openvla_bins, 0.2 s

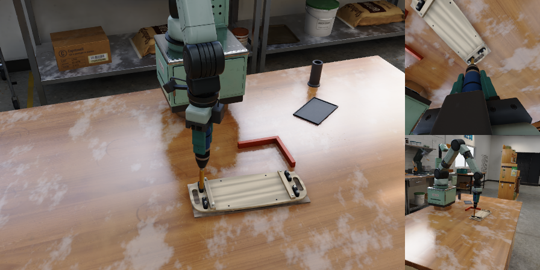R 1 19 988, -1 78 62, -34 58 -74, 36. Camera 1541, 0 -81 -59

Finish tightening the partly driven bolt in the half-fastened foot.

133 136 117 149 122 135 73
